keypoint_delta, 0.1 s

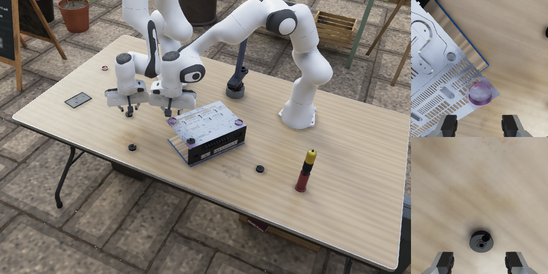R -316 1157 1441, 0 100 0, -96 0 -26, 56. L -96 1050 1294, 1 100 1, -99 1 10, 48. Camera 1215, 3 68 73, 100 -5 0

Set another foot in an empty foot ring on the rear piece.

R499503503500501500499501501
